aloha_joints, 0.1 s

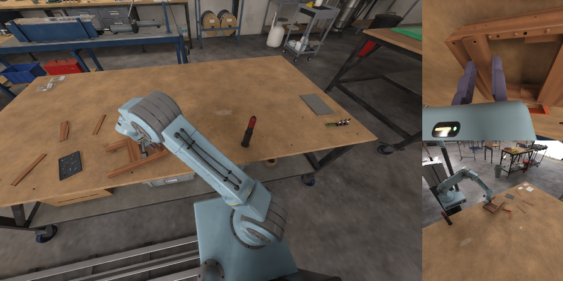R joints -49 50 -6 83 -26 63 17, 490 384 61, 6 -21 -98, -28 94 -22, 25. Torso joints 455. Base. Camera 13 170 675, 60 -12 -79, -20 -98 0
[-0.853, 0.868, -0.100, 1.454, -0.447, 1.097, 0.295, 0.34, 0.455, 0.000, 0.000, 0.000]

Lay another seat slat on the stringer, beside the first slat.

[-0.853, 0.870, -0.100, 1.454, -0.446, 1.095, 0.297, 0.22, 0.455, 0.000, 0.000, 0.000]
